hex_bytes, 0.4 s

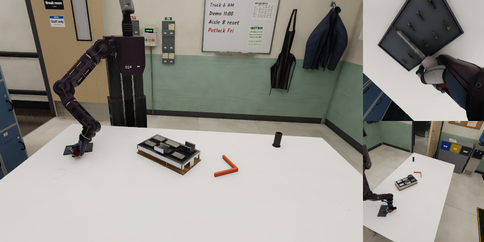R -593 647 995, -89 24 -39, 24 97 5, 0, tips 31 54 86, 16 28 62, 4 27 62, -7 23 60, -18 23 59. Base. Camera 671, 1 41 91, 100 -2 0

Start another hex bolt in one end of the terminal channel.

8217E27FC8A482881BFFF800800800800800800800800800800800800800800800800800800
